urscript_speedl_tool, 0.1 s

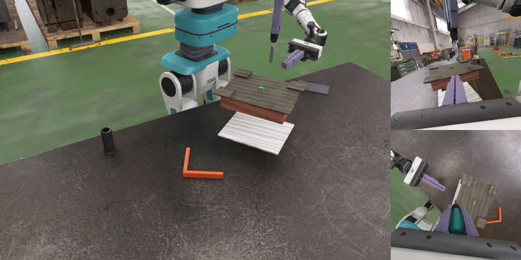R 281 426 1178, 1 100 -1, -34 -1 -94, 27. L 352 590 1233, -69 14 -72, -72 0 69, 2. Base. Camera 802, 0 59 81, 100 0 0

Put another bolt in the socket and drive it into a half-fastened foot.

speedl(in_tool([0.075, -0.171, -0.005, -0.01, -0.01, 1.00]), a=5) # right
rq_move(255) # right
speedl(in_tool([0.000, 0.000, 0.000, 0.00, 0.00, 0.00]), a=5) # left
rq_move(255) # left
set_base([0.000, 0.000, 0.00])
